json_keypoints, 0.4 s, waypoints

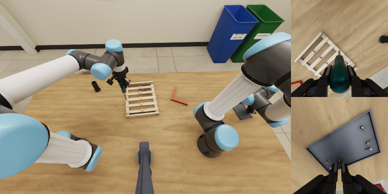R 283 -766 34, -8 -19 -98, 94 -35 -1, 8. L 415 129 212, -1 1 -100, 64 77 0, 37. Camera -91 -2 850, 53 -2 -85, -3 -100 0
{"right": {"points": [292.5, -742.9, 151.3, 270.1, -760.8, 34.0, 296.0, -770.6, 33.8]}, "left": {"points": [416.3, 127.9, 331.7, 432.9, 151.4, 211.8, 396.5, 107.5, 211.7]}}

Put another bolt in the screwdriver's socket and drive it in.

{"right": {"points": [292.5, -743.1, 148.2, 269.6, -760.9, 30.8, 296.6, -771.0, 30.7]}, "left": {"points": [416.2, 127.7, 333.0, 429.7, 147.5, 213.1, 399.6, 111.1, 213.0]}}
